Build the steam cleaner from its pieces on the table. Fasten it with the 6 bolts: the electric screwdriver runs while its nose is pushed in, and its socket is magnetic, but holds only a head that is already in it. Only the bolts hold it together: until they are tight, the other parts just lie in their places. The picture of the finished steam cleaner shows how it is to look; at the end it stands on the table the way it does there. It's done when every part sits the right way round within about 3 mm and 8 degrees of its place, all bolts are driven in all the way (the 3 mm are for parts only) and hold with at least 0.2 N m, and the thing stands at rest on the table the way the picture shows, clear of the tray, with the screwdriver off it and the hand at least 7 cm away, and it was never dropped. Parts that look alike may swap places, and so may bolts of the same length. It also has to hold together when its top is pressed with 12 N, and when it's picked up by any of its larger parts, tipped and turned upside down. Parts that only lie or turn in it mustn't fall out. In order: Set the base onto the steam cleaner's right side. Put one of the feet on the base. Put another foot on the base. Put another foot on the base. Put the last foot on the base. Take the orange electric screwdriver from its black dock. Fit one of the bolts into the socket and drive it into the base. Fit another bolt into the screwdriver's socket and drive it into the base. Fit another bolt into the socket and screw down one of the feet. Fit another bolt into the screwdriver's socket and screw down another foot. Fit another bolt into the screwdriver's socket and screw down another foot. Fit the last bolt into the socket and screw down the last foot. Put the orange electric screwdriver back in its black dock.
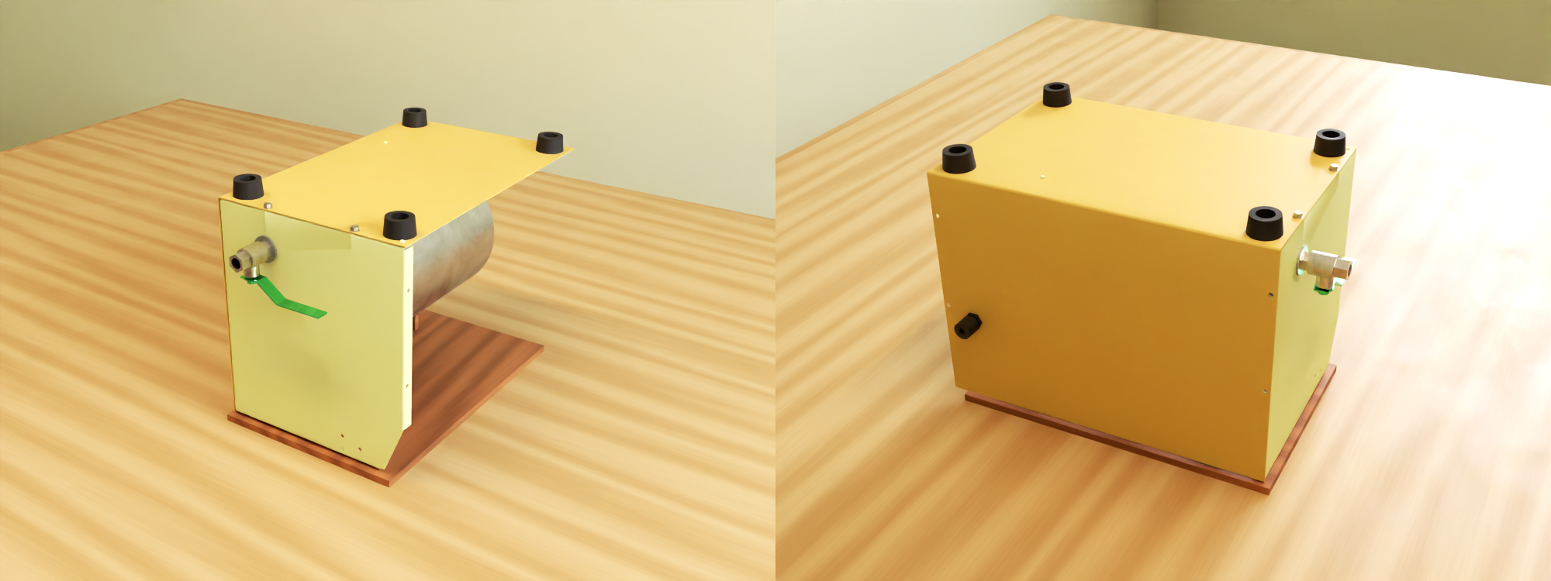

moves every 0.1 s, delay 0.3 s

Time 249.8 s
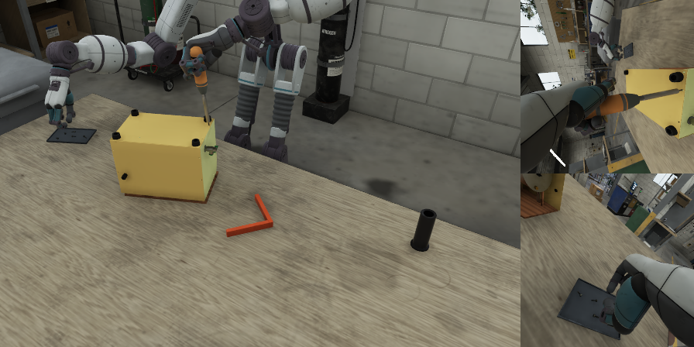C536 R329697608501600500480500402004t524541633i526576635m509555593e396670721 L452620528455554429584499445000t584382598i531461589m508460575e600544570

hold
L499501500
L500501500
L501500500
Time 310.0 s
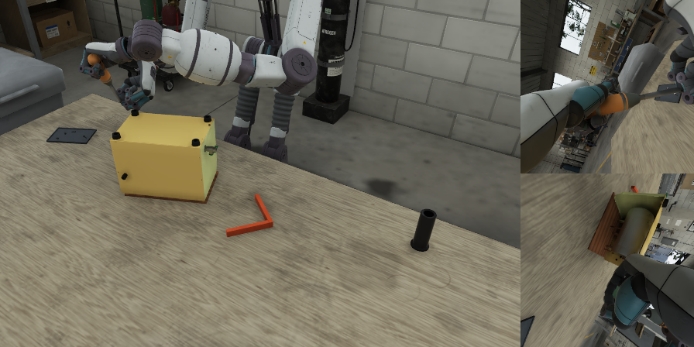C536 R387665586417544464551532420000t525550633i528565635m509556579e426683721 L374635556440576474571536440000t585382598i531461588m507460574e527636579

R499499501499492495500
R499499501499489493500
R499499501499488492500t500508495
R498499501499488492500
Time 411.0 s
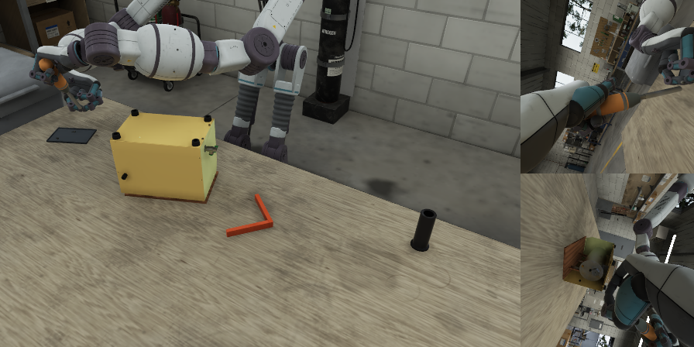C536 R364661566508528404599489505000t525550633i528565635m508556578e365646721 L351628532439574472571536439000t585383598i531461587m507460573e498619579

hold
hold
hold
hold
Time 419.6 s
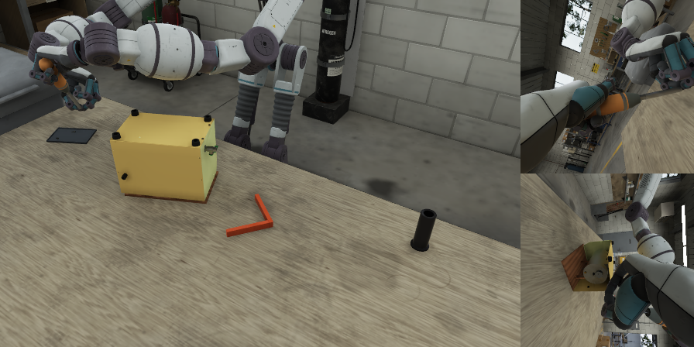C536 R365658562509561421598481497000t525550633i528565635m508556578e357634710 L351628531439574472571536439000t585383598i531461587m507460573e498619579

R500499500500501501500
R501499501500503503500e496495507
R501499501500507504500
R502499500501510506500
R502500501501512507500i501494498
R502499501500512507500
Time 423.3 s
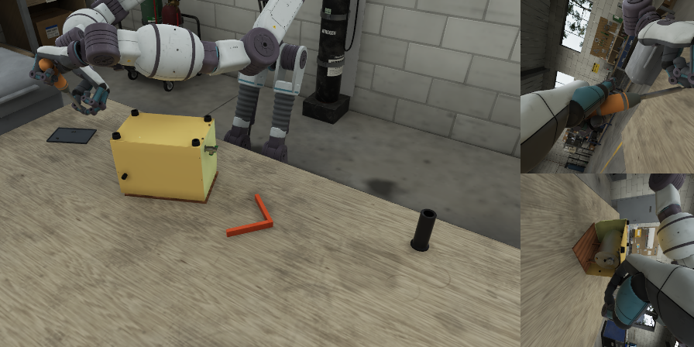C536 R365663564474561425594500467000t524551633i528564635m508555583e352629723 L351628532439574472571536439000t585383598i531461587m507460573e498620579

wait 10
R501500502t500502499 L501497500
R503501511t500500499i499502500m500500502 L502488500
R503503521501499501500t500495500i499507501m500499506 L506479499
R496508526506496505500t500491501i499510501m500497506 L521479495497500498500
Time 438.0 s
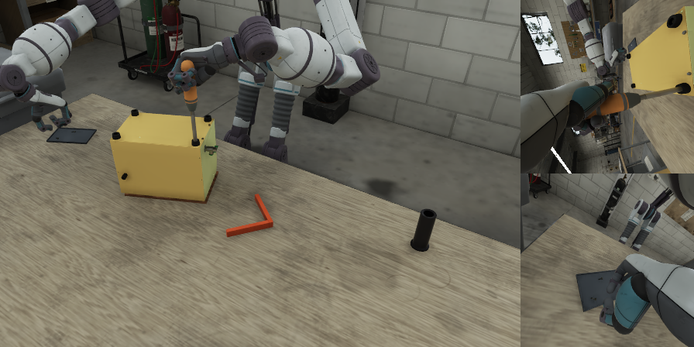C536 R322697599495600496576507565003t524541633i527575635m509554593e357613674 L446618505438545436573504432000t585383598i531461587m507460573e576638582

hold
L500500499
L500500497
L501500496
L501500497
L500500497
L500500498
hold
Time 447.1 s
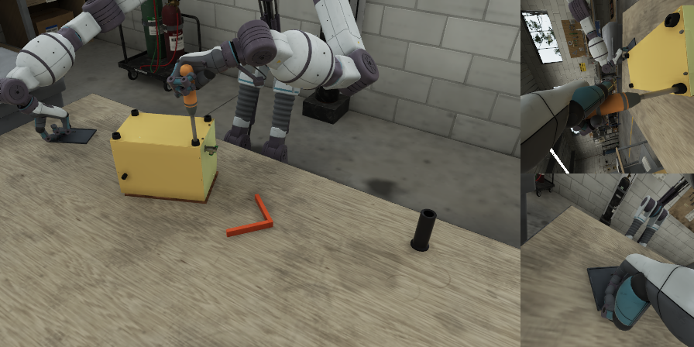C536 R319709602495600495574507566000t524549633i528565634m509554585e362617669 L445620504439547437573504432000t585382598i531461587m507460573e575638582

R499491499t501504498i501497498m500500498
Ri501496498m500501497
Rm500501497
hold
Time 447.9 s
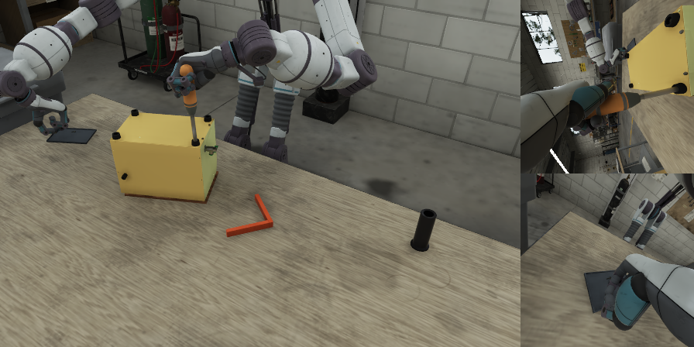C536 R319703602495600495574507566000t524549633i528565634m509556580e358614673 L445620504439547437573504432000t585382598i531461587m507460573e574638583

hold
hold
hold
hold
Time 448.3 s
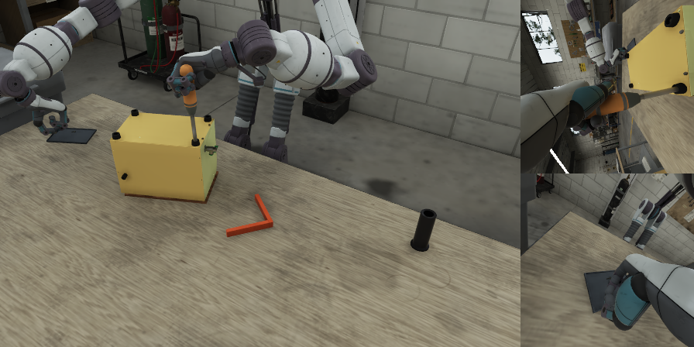C536 R319703602495600495574507566000t524549633i528565634m509556579e358614673 L445620504439547437573504432000t585382598i531461587m507460573e574638583

hold
hold
hold
hold
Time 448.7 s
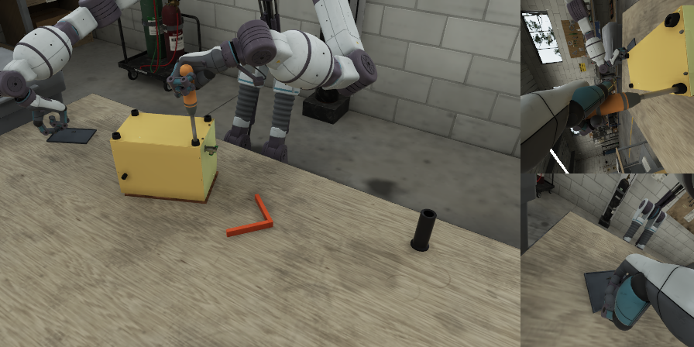C536 R319703602495600495574507566000t524549633i528565634m509556579e358614673 L445620504439547437573504432000t585382598i531461587m507460573e574638583

hold
hold
hold
hold
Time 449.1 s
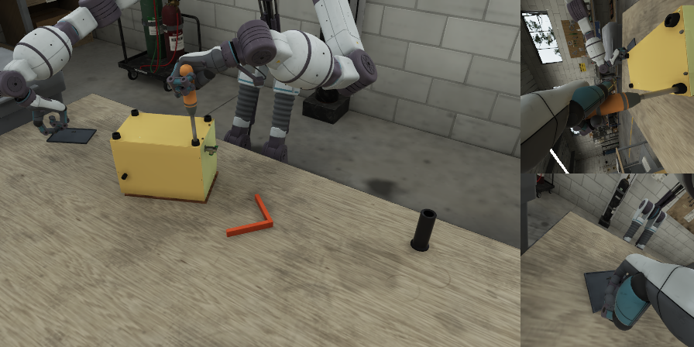C536 R319703602495600495574507566000t524549633i528565634m509556579e359614673 L445620504439547437573504432000t585382598i531461587m507460573e574638583

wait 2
R501498499
R502488498499499498500 L500505499
R505479496496499495500 L501504500
R515475491487498487500 L501502500
R525477486479498479500 L501500501
R528477483476500476500 L501498501
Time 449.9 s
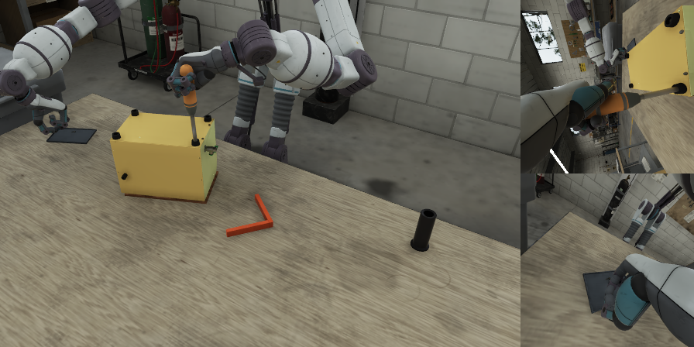C536 R320701602496600495574507567000t524549633i528565634m509556579e358613674 L445621504439547437573504432000t585382598i531461587m507460573e574638583

R530478480474503476500 L501496501
R532479480474507477500e496518533 L500491500
R533479482474511477500 L498484501
R534477482474515479500 L490482505501500500500
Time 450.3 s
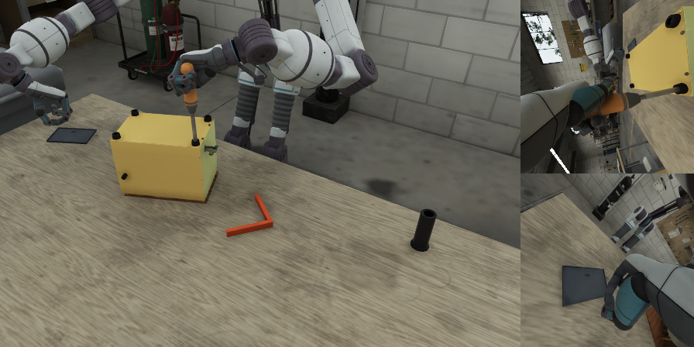C536 R330690595520593469575506566000t524549633i528565634m509556579e353614685 L446619504438546437573504432000t585383598i531461587m507460573e575638583

R534479482476519480500t501505498e506532547 L478489508504501499500
R534480483478522482500 L464498510506501499500
R535481483479525483500 L455505511508500499500
R534482484482527486500e519536553 L451509512509500499500
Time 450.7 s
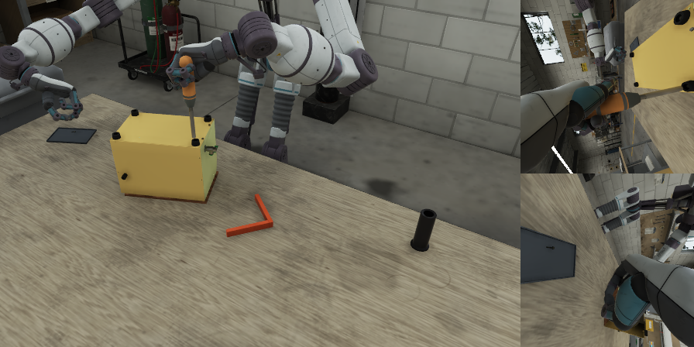C536 R345679585537566434585504552000t524549633i528565634m509556579e353624701 L444614505438545436573505432000t585383598i531461587m507460573e574637581

R530481483485526488500 L452506513508501499500
R519481482490517493500 L452506514508501499500
R510486482e505506496 L452507514509500499500
R504489483 L451507514509500499500
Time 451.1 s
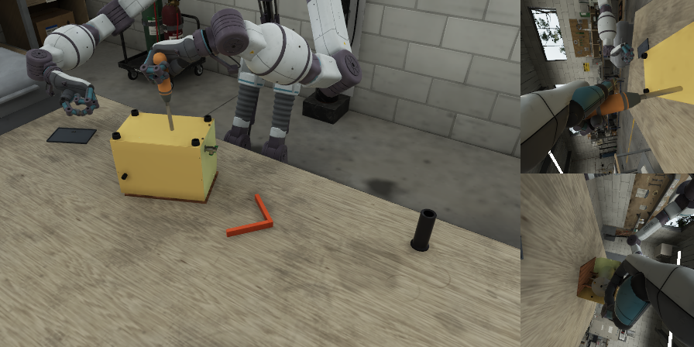C536 R359669575520537409598494519000t524550633i528565634m509556579e358638722 L426615510437552442572511432000t585383598i531461587m507460573e559637578

R502495488 L451509514508501499500
R501498495 L452508515508501499500
L453506515508500499500
L453506515508500499500
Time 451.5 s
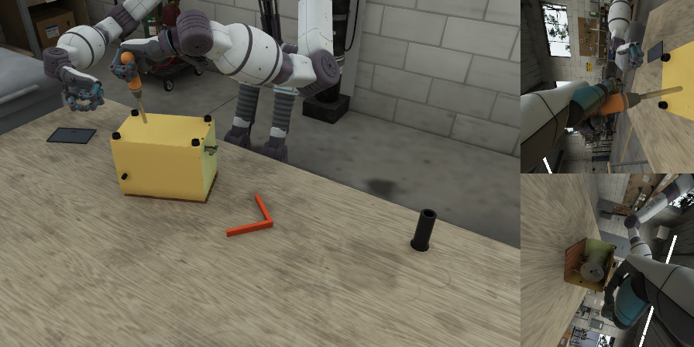C536 R364661567508528404599490505000t524550633i528565634m509556579e361641724 L405618516438560450572519433000t585383598i531461587m507460573e542635577

R500500501 L452509514508500499500
L451509513508501499500
L452508512509501500500
L452507512509500500500
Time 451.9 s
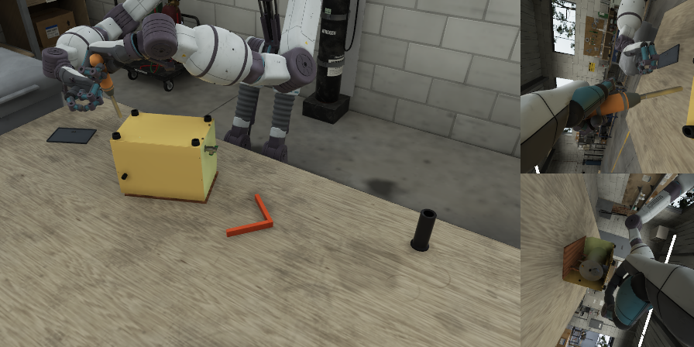C536 R364660566508528404599489505000t524550633i528565634m509556579e361642723 L384622523438566458572526435000t585383598i531461587m507460573e524633578

L454508513508500499500
L464505511506500499500
R500500500 L477503507504500500500
L491501503502500500500
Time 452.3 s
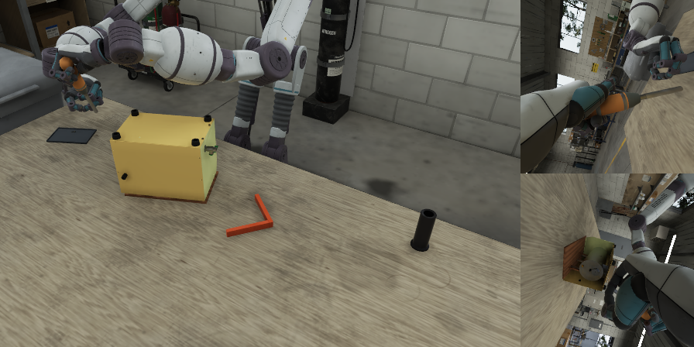C536 R364660566508528404599489505000t524550633i528565634m509556579e361642723 L363627528438571467571533438000t585383598i531461587m507460573e505629581

hold
hold
hold
hold
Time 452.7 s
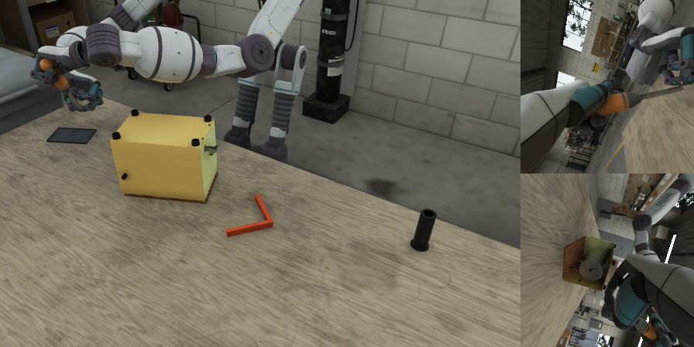C536 R364661566508528404599489505000t524550633i528565634m509556579e361642723 L351629532438573472571536440000t585383598i531461587m507460573e495625584

hold
hold
hold
L500499500
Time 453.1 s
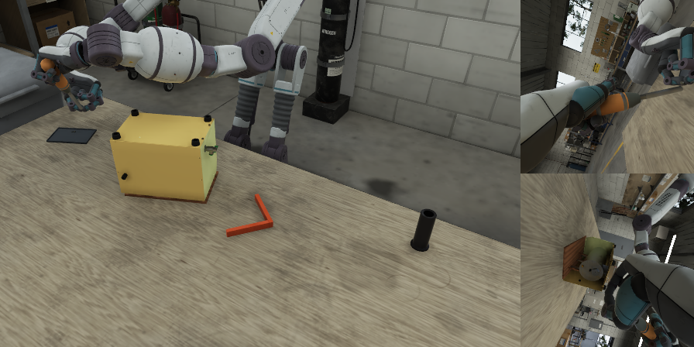C536 R364660566508528404599489505000t524550633i528565634m509556579e361642722 L352629532438573471571536440000t585383598i531461587m507460573e495625584

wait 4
Ri500497499
hold
hold
hold
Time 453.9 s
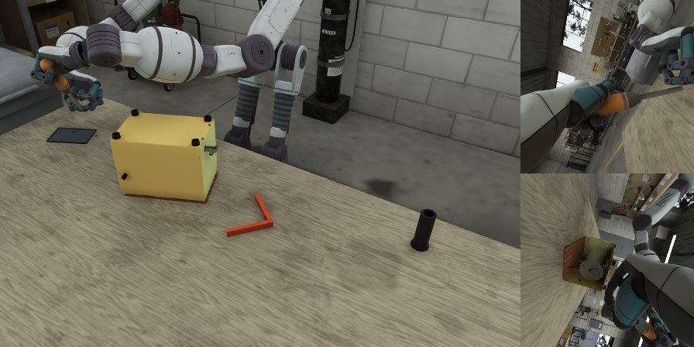C536 R364661566508528404599489505000t524550633i528565634m509556579e361642722 L352629532438573471571537440000t585383598i531461587m507460573e495625584

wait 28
Rt501505497
hold
hold
hold
hold
hold
hold
hold
hold
hold
hold
hold
R500500499t501507496i501495498
R501500497
R502499496
R503499495i501495497
R503499494
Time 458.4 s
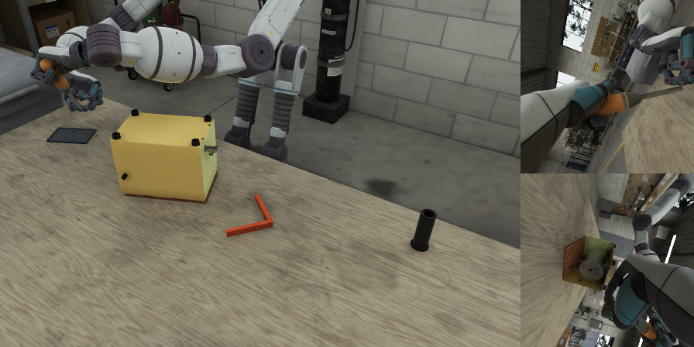C536 R364661566508528404599489505000t524550633i528565635m509556579e361642722 L352629532438573471571537440000t585383598i531461587m507460573e495625584

R503499494
R502499495
R501499497
R501498499
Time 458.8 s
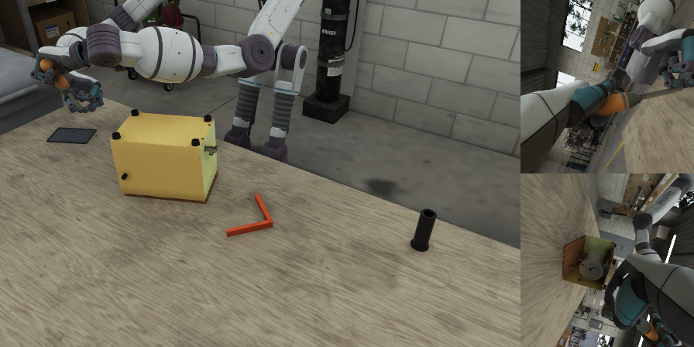C536 R365660564508528404599489505000t524550633i528565635m509556579e361642720 L352629532438573471571536440000t585383598i531461587m507460573e495625584

hold
R500498500
hold
R500498500
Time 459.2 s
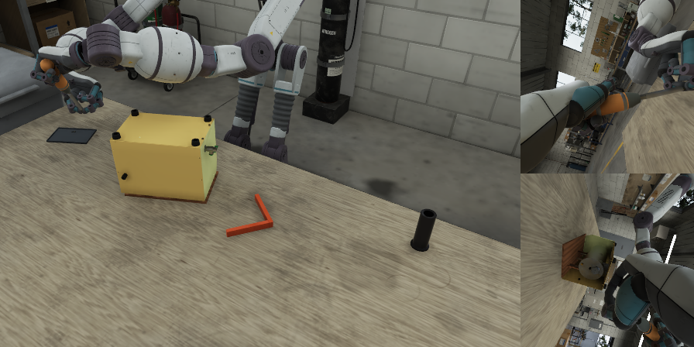C536 R365660562508528404599489505000t524550633i528565635m509556579e362642719 L352629532438573471571536440000t585383598i531461587m507460573e495625584

R500498500
hold
R500498499
R500498499
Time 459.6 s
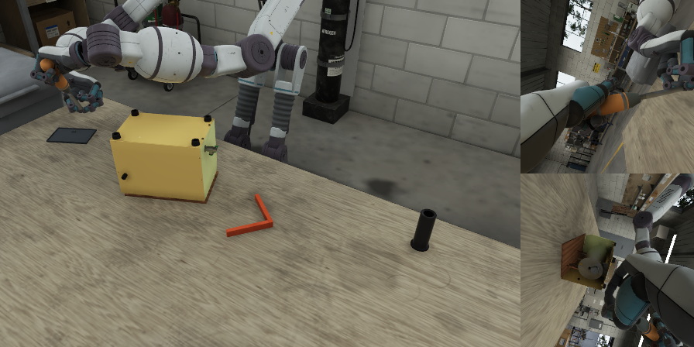C536 R365659562508528404599489505000t524550633i528565635m509556579e362642719 L352629532438573471571537440000t585383598i531461587m507460573e495625584

R500499500
hold
hold
hold
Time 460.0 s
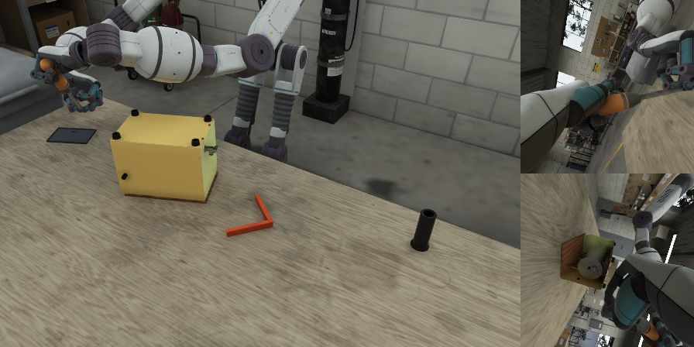C536 R365659562508528404599489505000t524550633i528565635m509556579e361642719 L352628532438573472571537440000t585383598i531461587m507460573e494625584

hold
R500500500i501495498
hold
hold
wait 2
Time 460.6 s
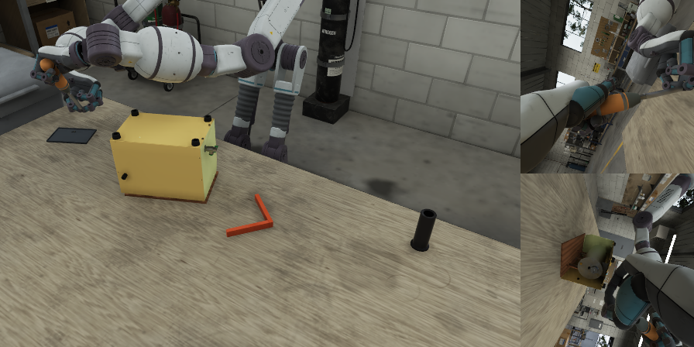C536 R365659562508528404599489505000t524550633i528565635m509556579e361642719 L352628532438573472571537440000t585383598i531461587m507460573e494625584

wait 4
R500500499
hold
R500500498
R499500498
R499500498
R500499498505500499500
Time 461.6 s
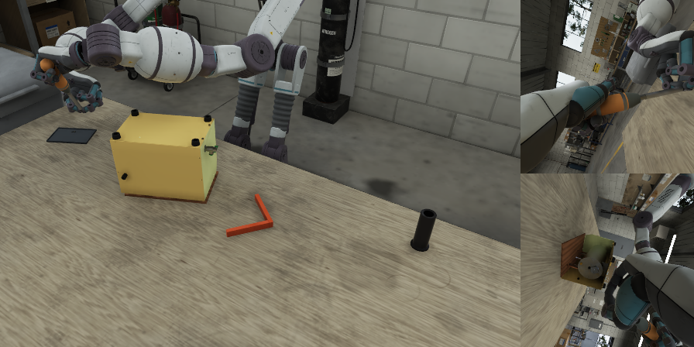C536 R365659562508528404599489505000t524550633i528564635m509556579e362642718 L352629532438573471571536440000t585383598i531461587m507460573e495625584

R501498499511500498500
R500496499515501497500
R500497500517501497500
R500497500518501497500
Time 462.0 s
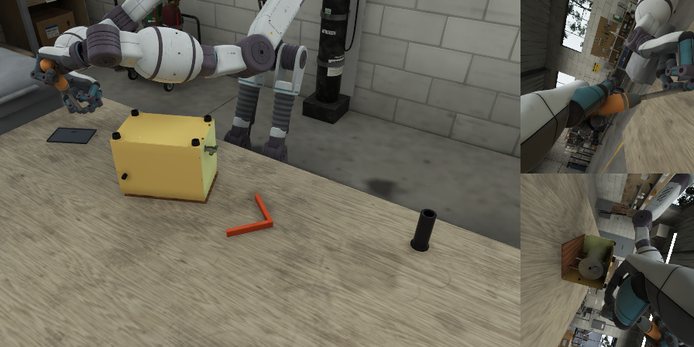C536 R365660561508533406599488505000t524550633i528564635m509556579e361641717 L352629532438573471571536439000t585383598i531461587m507460573e495625584

R500496500517501497500e486476487
R500496499512501498500
R499498499506500499500
R500500500
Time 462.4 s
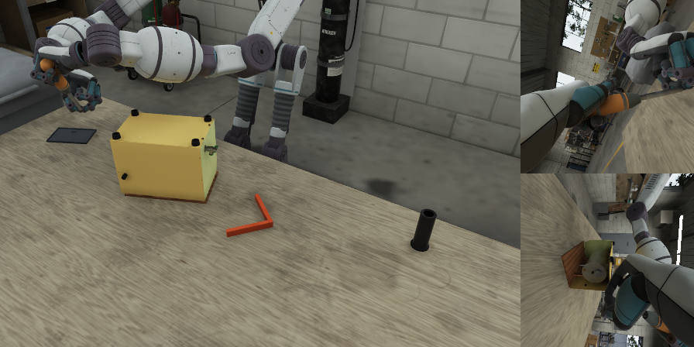C536 R365659562509554416598483500000t524550633i528564635m509556579e355633714 L352628532438573471571536439000t585383598i531461587m507460573e495625584

L500499501
hold
hold
Ri500496498
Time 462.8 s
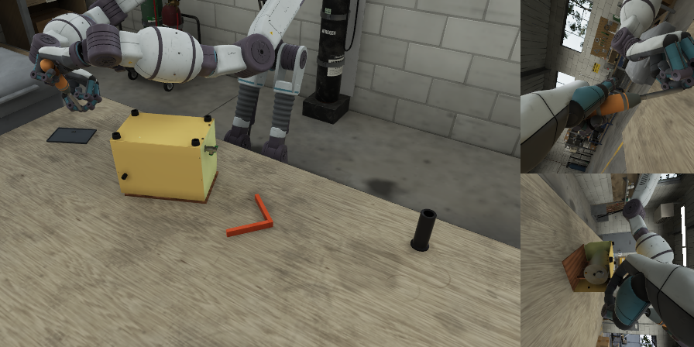C536 R365659562510560421598481498000t524550633i528564634m509556579e353629712 L352629532438573471571536439000t585383598i531461587m507460573e495625584

hold
R500499500500501501500t502508495
R500499500500503502500
R501498500501506504500
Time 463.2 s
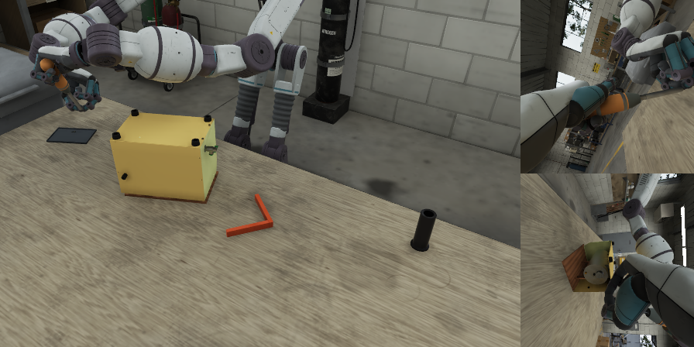C536 R365659562510560421598481498000t524550633i528564634m509556579e353628712 L352628532438573471571536439000t585383598i531461587m507460573e495625584

R502499501501509505500
R502499500500511506500
R502501500501512507500
R502499500501512508500t500507496i501494497
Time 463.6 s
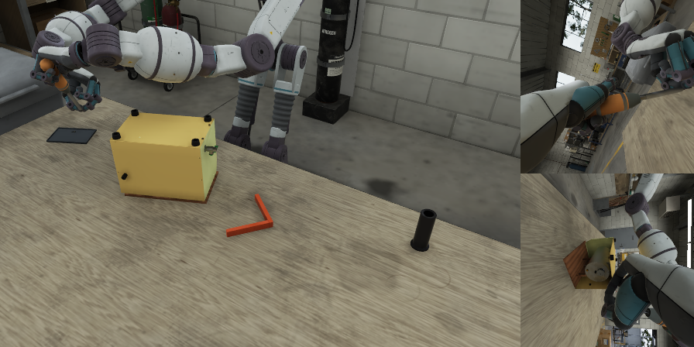C536 R365659562502562421599486491000t525550633i528564634m509556579e352628714 L352628532438573471571536439000t585383598i531461587m507460573e494625584

R502500501500512507500
R502500501500510506500
hold
hold
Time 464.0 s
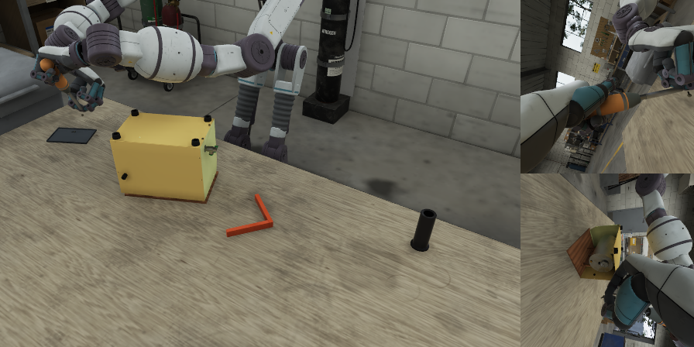C536 R365659562481562423596496474000t525550633i528564634m509556579e349624719 L352628532438573472571536439000t585383598i531461587m507460573e494625584

R501501500500500500500
hold
hold
hold
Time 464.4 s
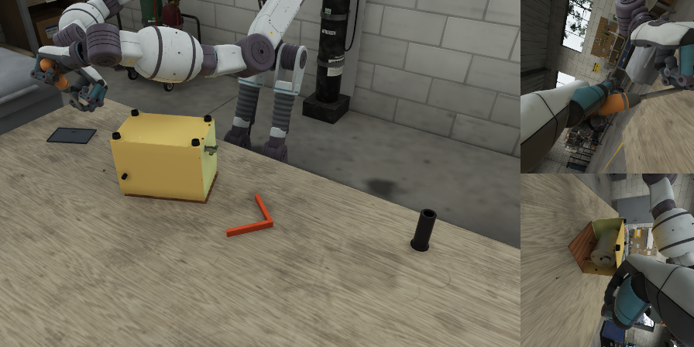C536 R365659562474561425594500467000t525550633i528564634m509556579e348621721 L352628532438573472571536440000t585383598i531461587m507460573e494625584

Rt500506497i501495498
R500499500t500505497i501496498
Rt500505498i501497499
Rt500504498
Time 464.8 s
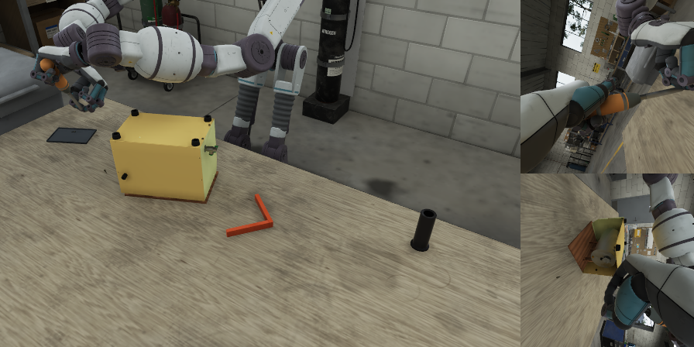C536 R365659562474561425594500467000t525550633i528564634m509556579e348621721 L352628532438573471571536440000t585383598i531461587m507460573e495625584

hold
R500500501e498497501
R500502502t500503498i500498499m500500501
R500504503
R501506504t500503499i500499500m500499503
R500507504i500499500m500499503
R500507504m500500503
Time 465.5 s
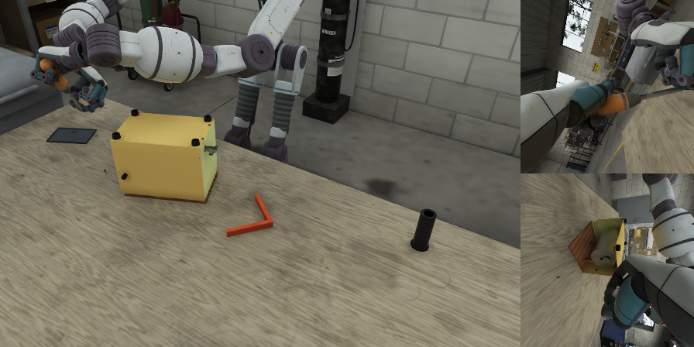C536 R365660562474561425594500467000t525550633i529564634m509556579e348621721 L352629532438573472571536440000t585383598i531461587m507460573e495625584

R500506504t500502499i500499500m500500503
R500505504m500500504
R500503502
R500501501m500500503
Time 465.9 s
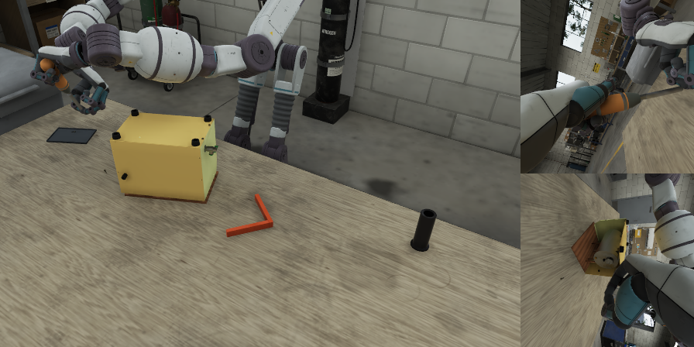C536 R365663564474561425594500467000t525550633i528564635m509555582e348622723 L352629532438573471571537440000t585383598i531461587m507460573e495625584

hold
hold
R500500500
Rm500500501
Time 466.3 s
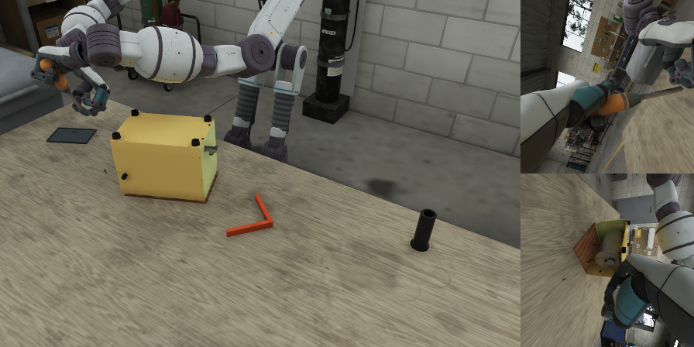C536 R365664565474561425594500467000t524550634i528564635m509555587e348622723 L352628532438573471571537440000t585383598i531461587m507460573e495625584

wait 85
L501491500
L502479500
L511469498499500500500
L524465495496500500500
L533465493494500500500
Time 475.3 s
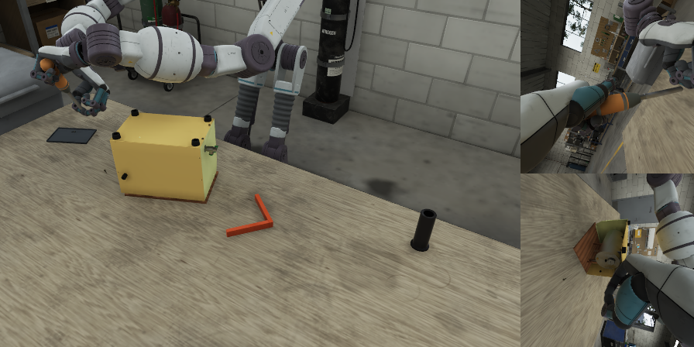C536 R365664565474561425594500467000t524550634i528564635m509555588e348622723 L352628532438573471571536440000t585383598i531461587m507460573e495625584

L536464493494500500500
L537469493494500500500
L537474493494501500500
L539482492494501500500
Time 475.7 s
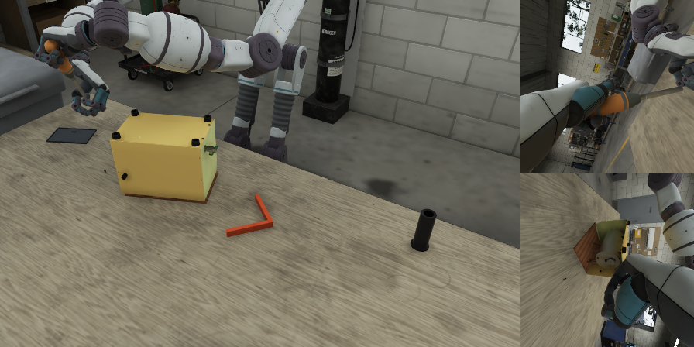C536 R365664565474561425594500467000t524550634i528564635m509555588e348622723 L360614530438571467571533438000t585383598i531461587m507460573e501623579

L543486490494500500500
L547492489494500500500
L549497489494500500500
L550500489494500500500
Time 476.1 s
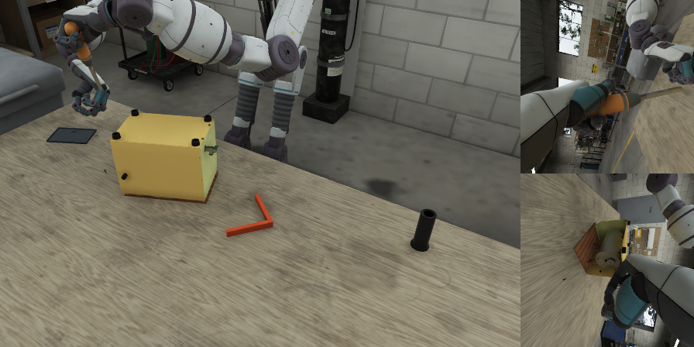C536 R365664565474561425594500467000t524550634i528564635m509555588e348622723 L376602526437566460570527434000t585383598i531461587m507460573e514623574

L551501489494501500500
L551500488494501500500
L551500488494500500500
L550500488494500500500
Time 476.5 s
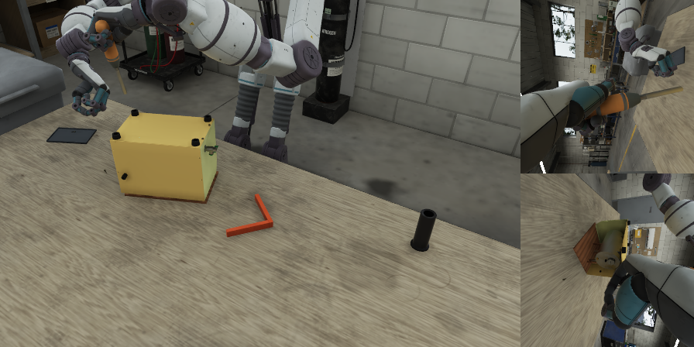C536 R365664565474561425595500467000t524550634i528564635m509555588e348622723 L397600521437561453571521432000t585383598i531461587m507460573e532627572

L549500488494500500500
L549500488494500500500
L549500488494500500500
L549500488494500500500
